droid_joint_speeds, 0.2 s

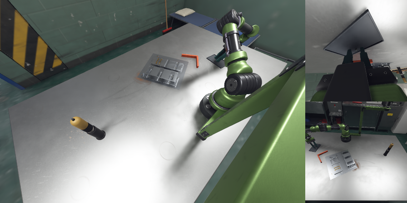R joints 36 69 -64 83 33 120 -21, 223 -393 28, 32 39 -87, -77 64 0, 26. Camera 31 455 531, 39 -35 -85, -66 -75 0

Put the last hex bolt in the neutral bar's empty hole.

[0.98, 0.04, 1.00, -0.72, -0.78, 1.02, -0.47, 0.72]
